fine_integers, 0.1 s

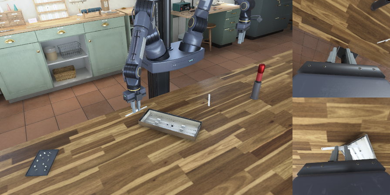R 419 -505 92, 0 0 -100, -11 99 0, 17. L 343 340 272, 0 0 -100, 34 -94 0, 30. Base. Camera 1269 -883 742, -75 39 -53, 49 87 -6
41930,-50483,9193,-1685,31367,63,1744,34297,34014,27249,30932,5470,-25,3040,0,0,0

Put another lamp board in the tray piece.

42864,-48103,9098,-7598,30493,63,1370,34302,33993,27264,30935,5470,-20,3040,-1,-2,0
